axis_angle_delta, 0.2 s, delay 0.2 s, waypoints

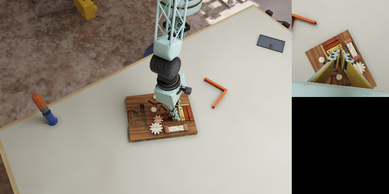R 669 -514 62, 14 14 -98, 49 -87 -5, 6. Base. Camera 1098 -937 1103, -47 29 -83, 54 84 -1

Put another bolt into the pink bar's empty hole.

position: 0.0 0.0 -0.1; rotation: 0.90 0.33 -0.28 0.8; gripper: 0.0
base: 0.0 0.0 0.0
